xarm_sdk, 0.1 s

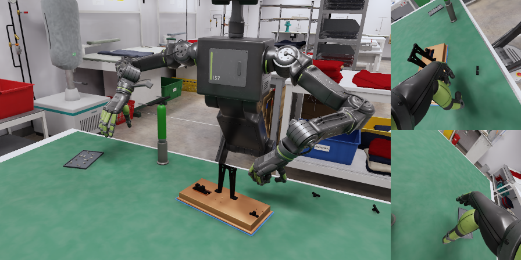R 411 -309 137, 0 0 -100, 100 0 0, 96, tips 15 -12 123, 21 106 124, 4 106 125, -13 107 122, -28 104 102. L 386 273 52, -26 10 -96, -19 97 15, 24, tips 16 -20 107, 17 -74 108, 6 -44 74, -10 -40 66, -21 -39 60. Base. Camera 1268 457 562, -83 -43 -36, -46 89 1
right.set_servo_cartesian([410.6, -309.0, 136.7, 179.8, -0.2, 90.1])
right.set_gripper_position(850)
right.move_thumb(15.0, -12.0, 123.1)
right.move_index(21.1, 105.7, 124.2)
right.move_middle(4.0, 106.2, 125.3)
right.move_ring(-12.5, 106.7, 121.6)
right.move_little(-28.2, 104.4, 102.2)
left.set_servo_cartesian([386.2, 272.5, 52.0, 171.0, -13.4, -166.7])
left.set_gripper_position(215)
left.move_thumb(16.4, -19.5, 106.7)
left.move_index(16.6, -73.9, 107.8)
left.move_middle(6.3, -43.7, 74.2)
left.move_ring(-9.9, -40.4, 65.8)
left.move_little(-20.9, -39.1, 59.7)
base.move(0.0, 0.0, 0.0)

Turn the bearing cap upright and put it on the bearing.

right.set_servo_cartesian([410.6, -309.3, 136.7, 179.8, -0.2, 90.1])
right.move_ring(-12.6, 106.7, 121.6)
left.set_servo_cartesian([370.1, 263.8, 48.3, 172.7, -17.7, -174.7])
left.set_gripper_position(216)
left.move_thumb(16.3, -19.3, 106.7)
left.move_index(16.6, -74.1, 107.9)
left.move_middle(6.3, -43.8, 74.0)
left.move_ring(-9.9, -40.4, 65.0)
left.move_little(-20.9, -39.1, 59.0)
